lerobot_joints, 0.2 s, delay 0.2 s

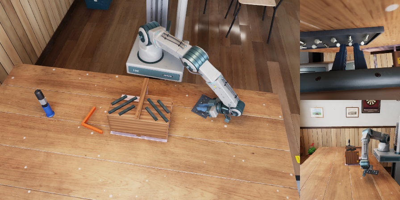R joints -44 71 26 75 -28 97 8, 309 351 781, -26 -77 -58, 95 -32 0, 13. Torso joints 504. Base. Camera 1179 246 1937, -59 -13 -80, -22 98 0
{"j1.pos": -44.2, "j2.pos": 70.8, "j3.pos": 26.1, "j4.pos": 75.3, "j5.pos": -28.1, "j6.pos": 96.7, "j7.pos": 8.0, "grip.pos": 12, "t1.pos": 503.5, "forward.pos": 0.0, "left.pos": 0.0, "turn_left.pos": 0.0}

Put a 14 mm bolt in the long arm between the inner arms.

{"j1.pos": -44.3, "j2.pos": 71.2, "j3.pos": 26.0, "j4.pos": 74.9, "j5.pos": -28.3, "j6.pos": 96.6, "j7.pos": 7.9, "grip.pos": 12, "t1.pos": 503.4, "forward.pos": 0.0, "left.pos": 0.0, "turn_left.pos": 0.0}
